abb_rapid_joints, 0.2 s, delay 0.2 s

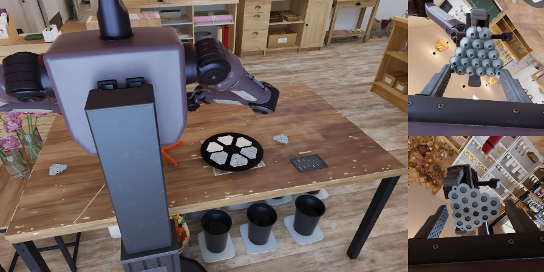R joints 24 49 -52 98 -33 43 -15, 422 -18 1069, 0 100 0, -69 0 -72, 90. L joints 52 52 -88 98 -2 45 94, 444 0 1090, -1 -100 0, 74 -1 -67, 77. Torso joints 872. Base. Camera -641 -59 1644, 80 -17 -58, -21 -98 -1
T_ROB_R: MoveAbsJ [24.1,49.3,-51.8,97.9,-33.0,42.6,-15.5], vmax, fine, tool0;
T_ROB_R: g_MoveTo 89.7;
T_ROB_L: MoveAbsJ [52.1,52.4,-88.3,98.0,-2.0,44.8,94.0], vmax, fine, tool0;
T_ROB_L: g_MoveTo 76.7;
Set_torso [871.6];
Set_base [0.0,0.0,0.0];

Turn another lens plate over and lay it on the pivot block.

T_ROB_R: MoveAbsJ [24.1,49.3,-51.8,97.8,-33.0,42.6,-15.4], vmax, fine, tool0;
T_ROB_R: g_MoveTo 49.7;
T_ROB_L: g_MoveTo 66.8;
